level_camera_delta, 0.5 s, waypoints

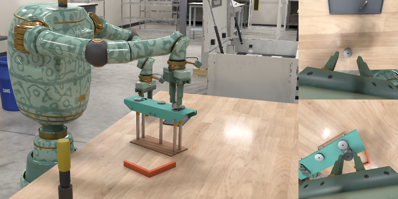R 103 425 1554, 0 100 0, 54 0 -84, 30. L -11 582 2039, 0 100 0, -57 1 -82, 56. Base. Camera 635, 0 26 97, 100 -1 0

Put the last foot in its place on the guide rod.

R500503500500500499470 L500501500 B500500500
